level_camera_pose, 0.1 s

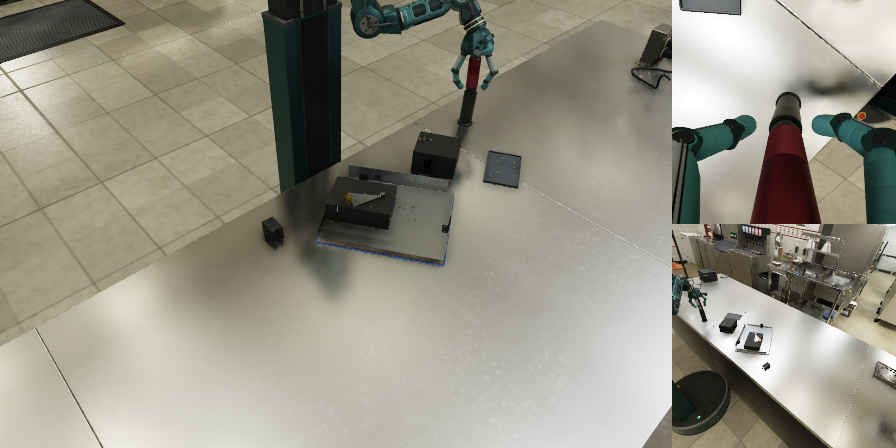R 407 789 1431, 4 100 -8, -73 8 68, 60, tips 0 -38 152, 33 19 152, -33 19 152. Base. Camera 932, 0 69 72, 100 0 0
R602697608504600492427508568060t500500500i500500500m500500500 B500500500

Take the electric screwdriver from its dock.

R602697608505600492427509568060
